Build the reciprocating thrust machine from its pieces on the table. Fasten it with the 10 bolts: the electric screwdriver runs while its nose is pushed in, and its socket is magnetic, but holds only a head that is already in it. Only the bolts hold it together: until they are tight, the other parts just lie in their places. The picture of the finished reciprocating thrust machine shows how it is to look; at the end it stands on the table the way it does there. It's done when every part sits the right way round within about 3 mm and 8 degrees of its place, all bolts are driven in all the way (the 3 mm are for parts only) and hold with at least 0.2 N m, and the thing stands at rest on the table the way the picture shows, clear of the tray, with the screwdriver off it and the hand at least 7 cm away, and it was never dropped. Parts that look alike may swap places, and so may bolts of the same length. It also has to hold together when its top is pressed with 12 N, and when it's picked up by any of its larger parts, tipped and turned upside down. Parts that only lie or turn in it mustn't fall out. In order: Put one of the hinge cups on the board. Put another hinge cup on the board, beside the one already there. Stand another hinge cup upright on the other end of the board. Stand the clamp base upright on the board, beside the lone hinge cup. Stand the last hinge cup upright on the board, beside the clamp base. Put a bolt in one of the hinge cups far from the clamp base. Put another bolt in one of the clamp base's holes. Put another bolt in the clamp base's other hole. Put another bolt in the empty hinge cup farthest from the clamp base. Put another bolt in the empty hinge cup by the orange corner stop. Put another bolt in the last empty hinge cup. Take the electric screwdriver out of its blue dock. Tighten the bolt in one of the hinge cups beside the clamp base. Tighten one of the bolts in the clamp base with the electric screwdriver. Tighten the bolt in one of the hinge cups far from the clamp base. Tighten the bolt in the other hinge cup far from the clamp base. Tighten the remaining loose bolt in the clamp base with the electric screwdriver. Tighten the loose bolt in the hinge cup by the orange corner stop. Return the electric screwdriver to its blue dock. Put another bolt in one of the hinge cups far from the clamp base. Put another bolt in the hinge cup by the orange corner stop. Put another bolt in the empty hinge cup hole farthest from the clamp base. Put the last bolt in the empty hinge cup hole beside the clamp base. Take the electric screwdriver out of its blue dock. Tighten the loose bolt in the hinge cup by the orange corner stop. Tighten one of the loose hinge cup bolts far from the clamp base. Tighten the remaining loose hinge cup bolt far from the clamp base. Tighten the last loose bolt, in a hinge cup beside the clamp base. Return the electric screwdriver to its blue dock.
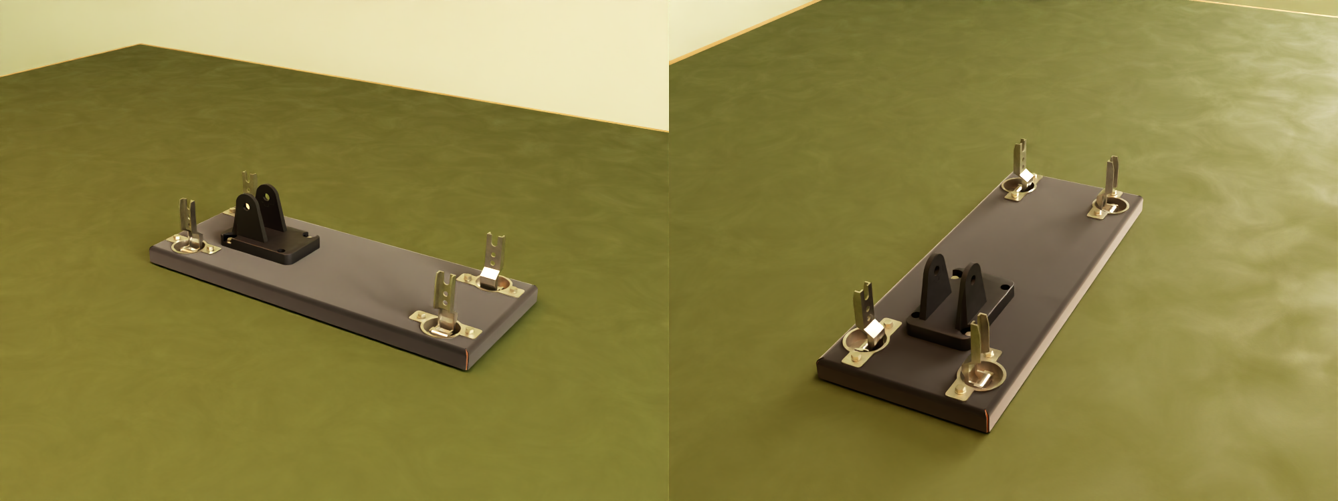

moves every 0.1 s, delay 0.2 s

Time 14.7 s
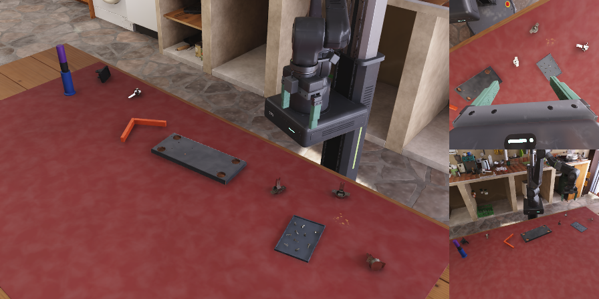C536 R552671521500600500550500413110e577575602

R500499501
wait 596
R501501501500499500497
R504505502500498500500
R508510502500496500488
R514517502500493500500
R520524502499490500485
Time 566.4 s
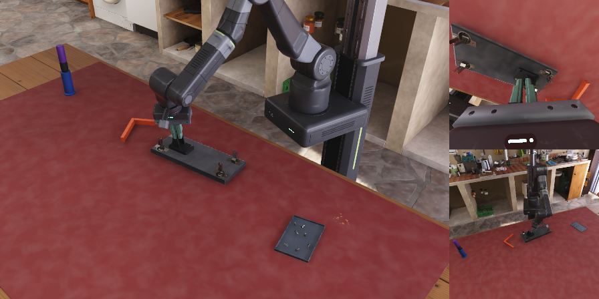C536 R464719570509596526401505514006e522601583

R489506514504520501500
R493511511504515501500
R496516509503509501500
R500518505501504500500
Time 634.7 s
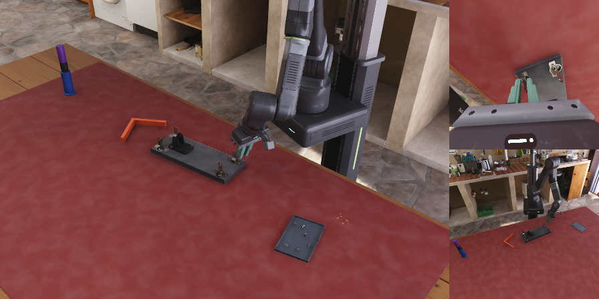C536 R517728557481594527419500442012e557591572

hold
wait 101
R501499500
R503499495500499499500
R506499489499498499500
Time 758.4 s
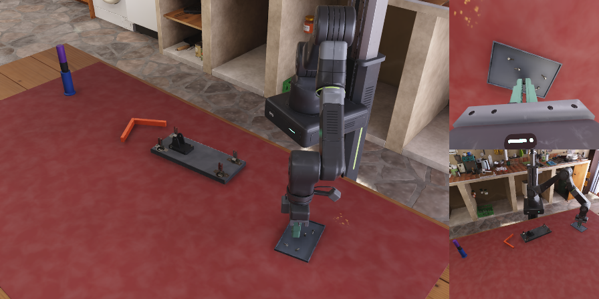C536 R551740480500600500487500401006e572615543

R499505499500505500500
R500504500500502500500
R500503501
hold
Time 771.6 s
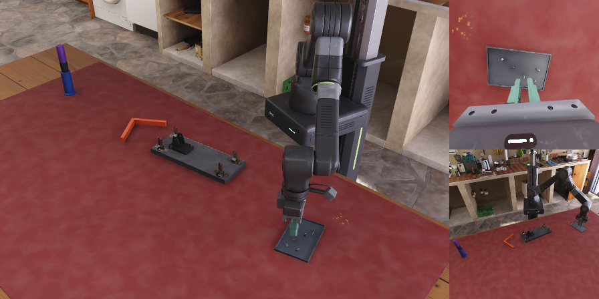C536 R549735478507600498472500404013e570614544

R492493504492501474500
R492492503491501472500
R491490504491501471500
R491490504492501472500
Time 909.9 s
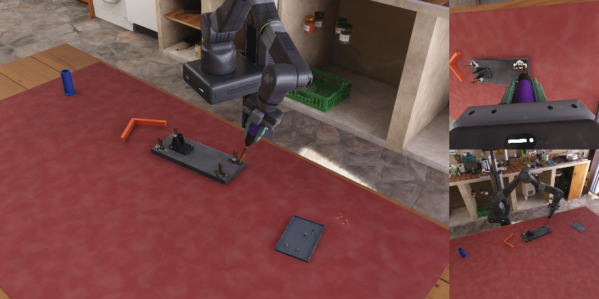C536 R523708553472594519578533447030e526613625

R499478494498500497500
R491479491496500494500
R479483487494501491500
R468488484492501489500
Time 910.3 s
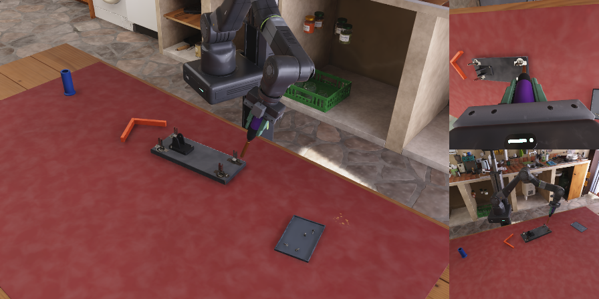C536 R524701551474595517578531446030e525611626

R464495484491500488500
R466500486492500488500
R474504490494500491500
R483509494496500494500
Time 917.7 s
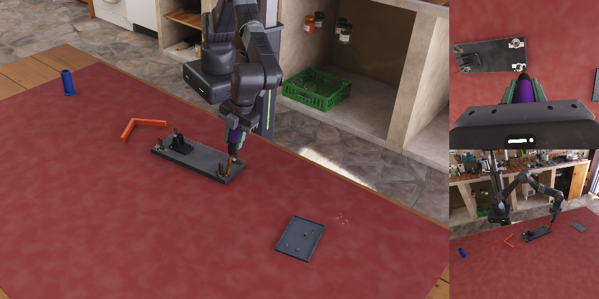C536 R509707540485599509581517444030e515614621

hold
R499500502
R497500503500499499500
R495500504499500498500
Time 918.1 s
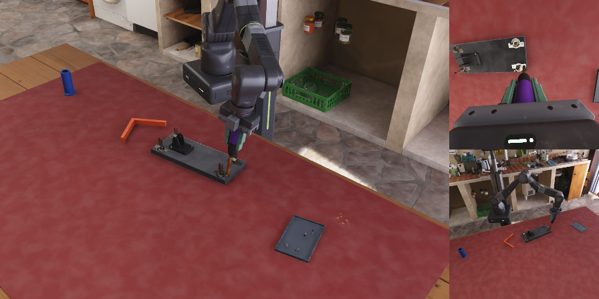C536 R509708541485598509581517444030e515614621

R494499505498500496500
R492499506496500494500
R491499507495500493500
R491500507495500492500
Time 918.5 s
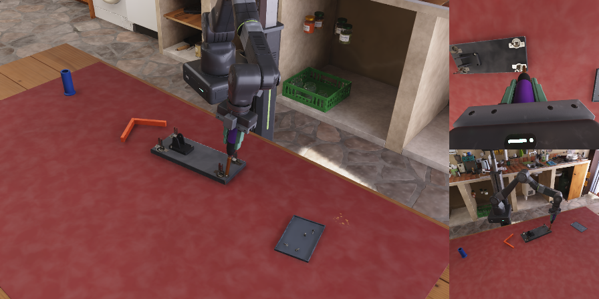C536 R508708542489599506582513444030e514611622

R494500505497500494500
R498498502499500498500
R501499501
R501500501
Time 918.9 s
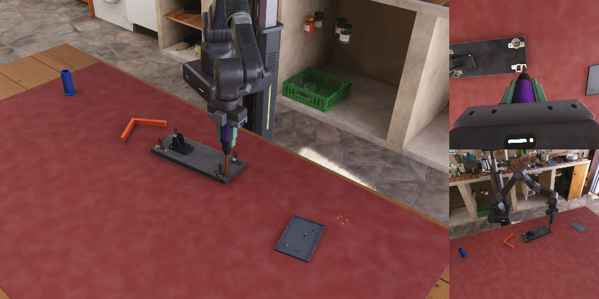C536 R504708544500600499582499443030e508606626

hold
R500501501
hold
R500502501
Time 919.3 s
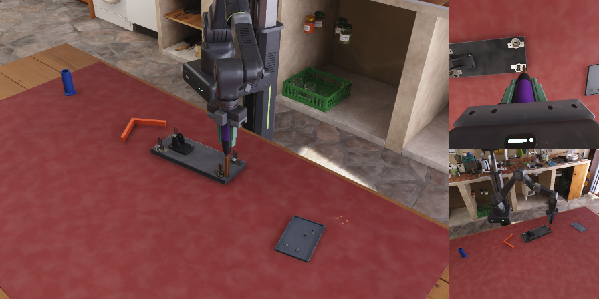C536 R505708544499600499582500443030e509606626

hold
R500502501
R500503501
hold
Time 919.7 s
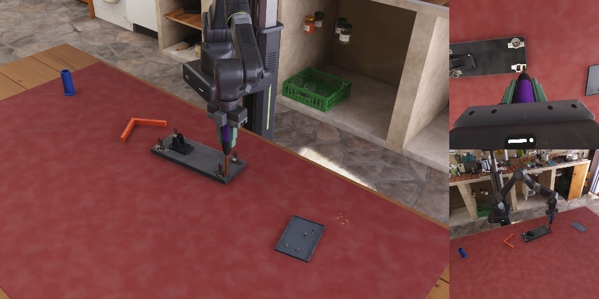C536 R505708544499600499582500443030e509606626

R500503501
hold
R500503501
R500504501
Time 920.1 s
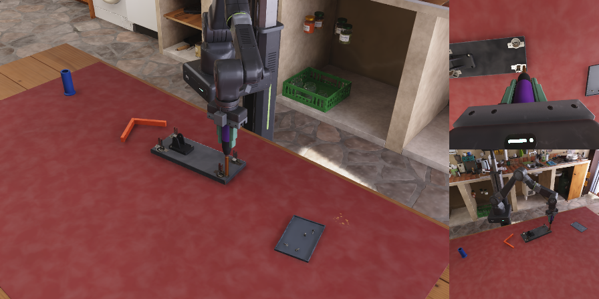C536 R505709544499600499582500443030e509606626

hold
R500504501
hold
R500504501
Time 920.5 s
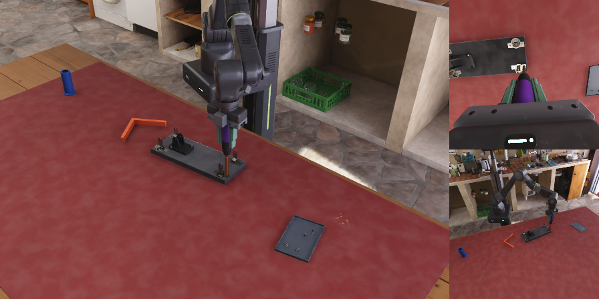C536 R505709544499600499582500443030e509606626

hold
R500504501
hold
R500505501
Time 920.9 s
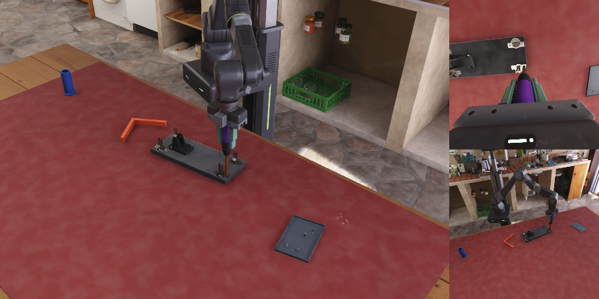C536 R505709544499600499582500443030e509607626

hold
hold
R500505501
hold
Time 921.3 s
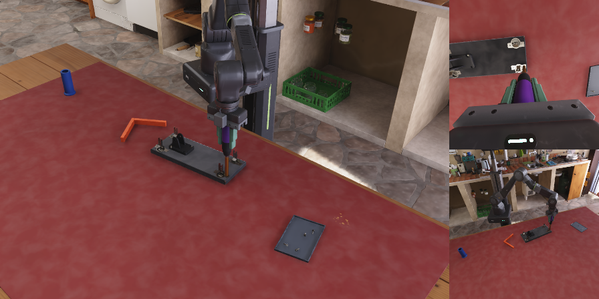C536 R505710544499600499582500443030e509607626

hold
R500505501
hold
R499506501
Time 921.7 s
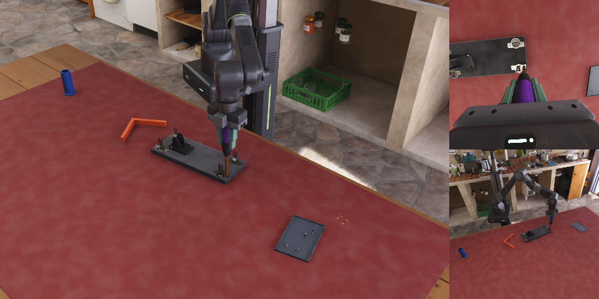C536 R505710544499600499582500443030e509607626

hold
hold
hold
hold
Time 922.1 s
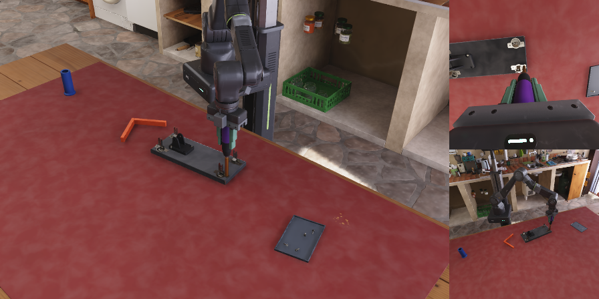C536 R504710544500600499582500443030e509607625

R500505502
hold
hold
R500505501
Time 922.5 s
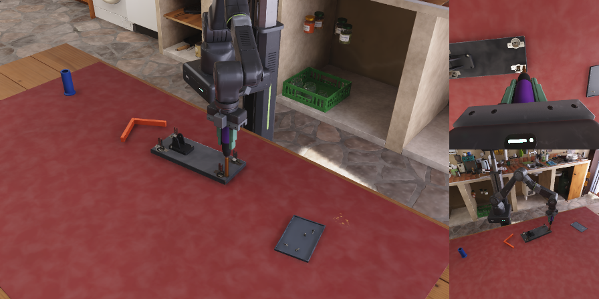C536 R504710544500600499582500443030e509607626

hold
hold
hold
hold
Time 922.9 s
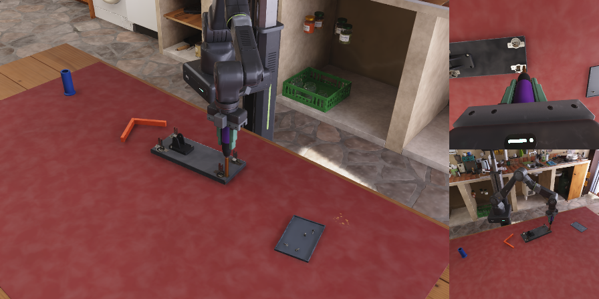C536 R504710544499600499582500443030e509607626

hold
hold
hold
hold
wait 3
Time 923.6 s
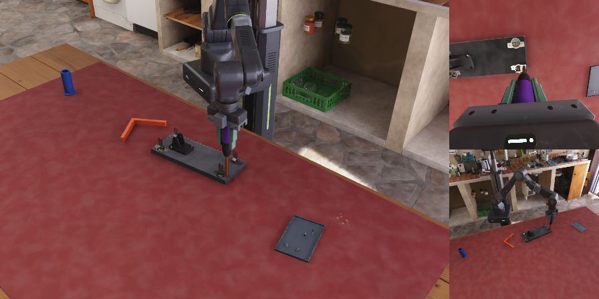C536 R504710544499600499582500443030e509607626

hold
hold
hold
hold
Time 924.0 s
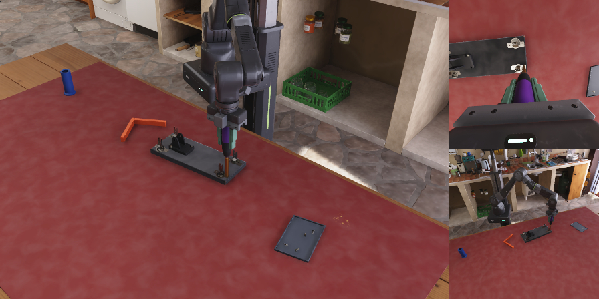C536 R504710544499600499582500443030e509607626

hold
hold
hold
hold
hold
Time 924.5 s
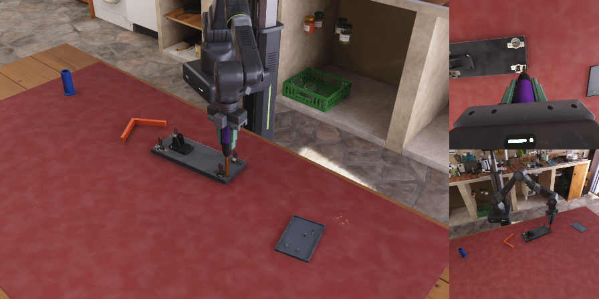C536 R504710544499600499582500443030e509607626

R501502500501500501500
R503498498502500503500
R506498496504500506500
R509500495505500508500
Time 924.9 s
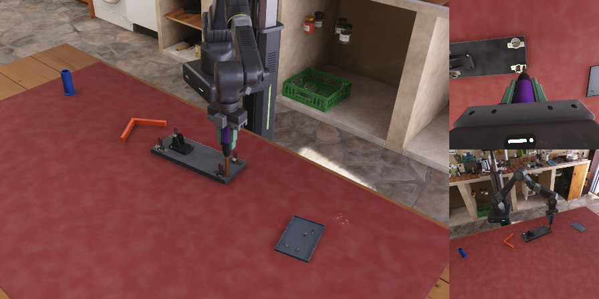C536 R505710544499600500582501443030e509607625

R511502494506500510500
R512503493507501511500
R512503493507500512500
R511504493507500511500
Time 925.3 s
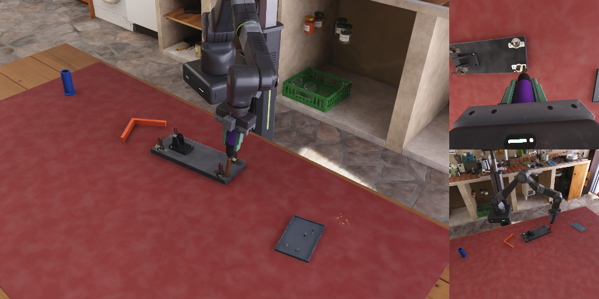C536 R508709541487599508581516444030e515614621

R508504495506500509500
R506503497504500506500
R502501500501500503500
R499499501499500500500
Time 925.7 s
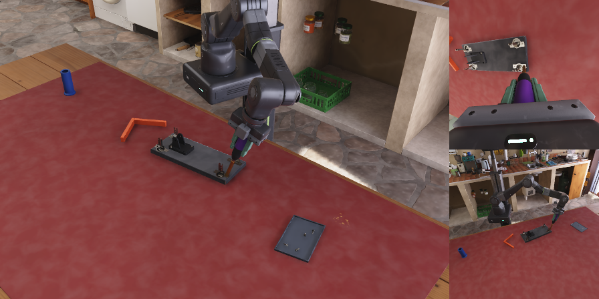C536 R513711538470593520577536447030e522627614

R497497502499500498500
R497496502498500497500
R497495503498500498500
R498495502499500499500
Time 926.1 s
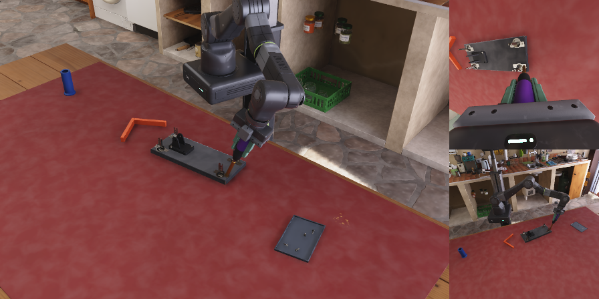C536 R514711537469593520577537447030e523628613

R499495501
R499494501
R499494501499500499500
hold
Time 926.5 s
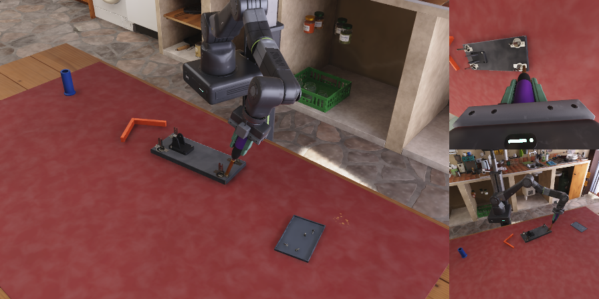C536 R513709538471594519577534446030e522625615

R500498501500500500500
hold
hold
hold
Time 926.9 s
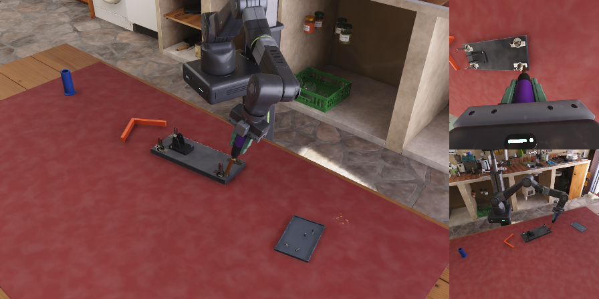C536 R513708538472594518578533446030e521624615

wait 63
R501496501
R502492500
R503485500
R503479499
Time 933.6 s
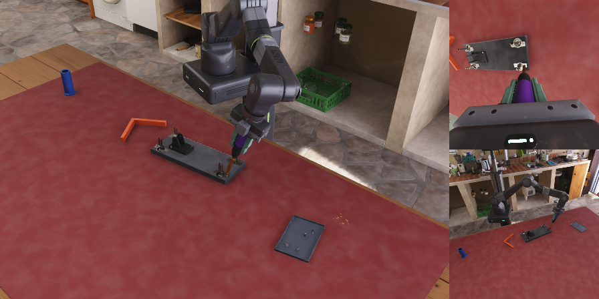C536 R513708538472594518577533446030e521624615

R498476502499500499500
R489479509498500497500
R477485518498500496500
R468492524497500496500
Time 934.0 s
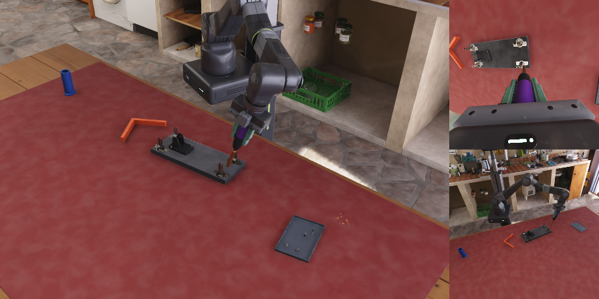C536 R513699538473595517578532446030e521622617

R463496527497500495500
R461497529497500495500
R461497530496500495500
R461497530496500495500
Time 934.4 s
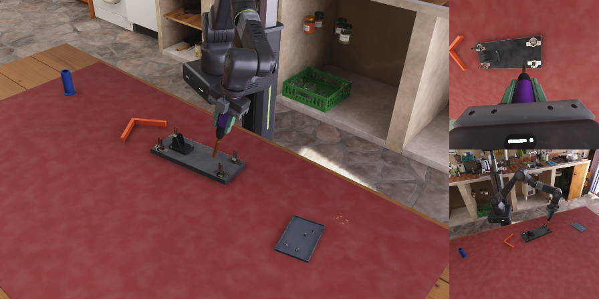C536 R496697550481597512580522445030e509604629

R460497530497500495500
R459497529497500495500
R459497529497500495500
R460497529497500495500
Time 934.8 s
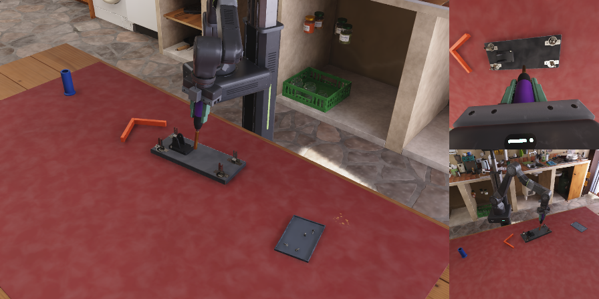C536 R481696561488599507582514444030e501595637

R462498528497500495500
R465501526497500495500
R472505522497500496500
R481509515
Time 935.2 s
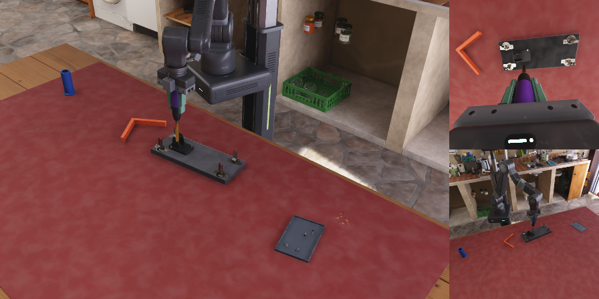C536 R463696574496600502582504443030e491589646

R490511508499500499500
R496510504
R499506502
hold
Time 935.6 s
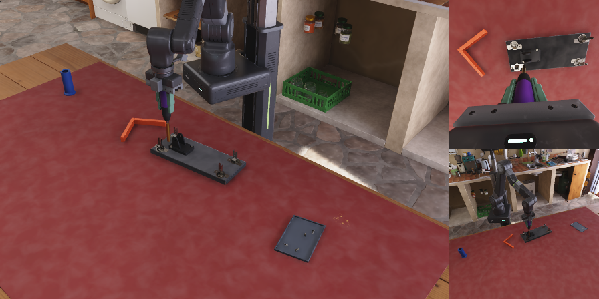C536 R456701579500600499582500443030e486587649

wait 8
R500499502
hold
hold
hold
hold
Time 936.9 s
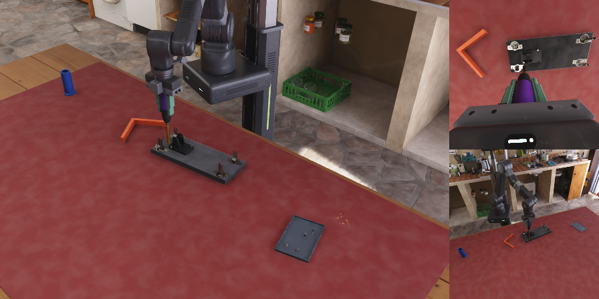C536 R456702579500600499582500443030e486588648

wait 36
R500500502499500499500
R498502505498500497500
R495504509496500494500
R494506511495500492500
R495506510495500493500
R496505509496500494500
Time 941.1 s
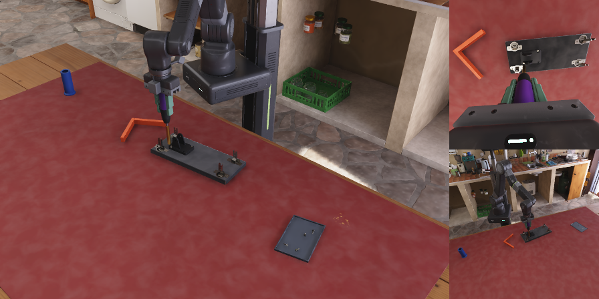C536 R455704581505600496582494443030e484588649

R497503506497500496500
R499502503
R500502502
R500501501
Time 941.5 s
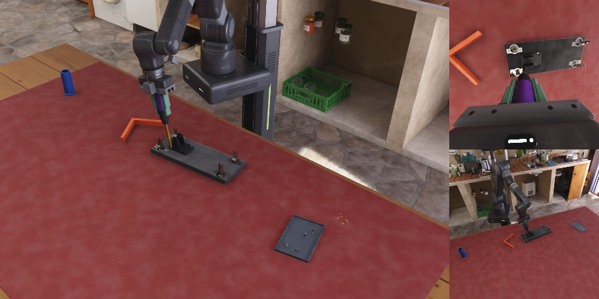C536 R453707584514598489581483444030e480587651

R501500501
R502501500
R503501499501500501500
R504500499
